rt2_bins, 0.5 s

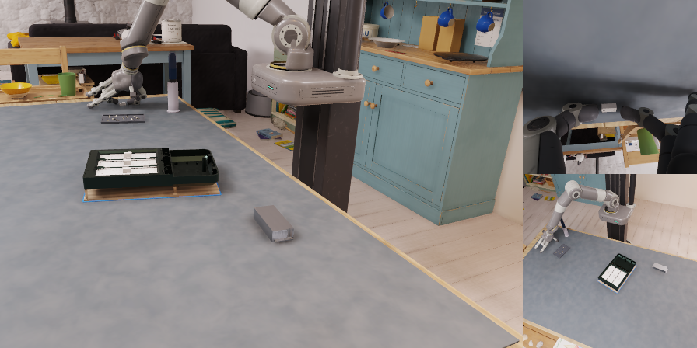R 510 -528 9, 10 -54 -83, 99 3 10, 33, tips 0 -29 157, 30 124 157, 0 26 160, -30 123 158. Base. Camera 809 1403 490, -40 -84 -37, -91 41 5

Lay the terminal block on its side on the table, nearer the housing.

0 128 128 128 128 128 128 225 128 130 128 128 128 128 128 124 128 128 128 128 128 128 128
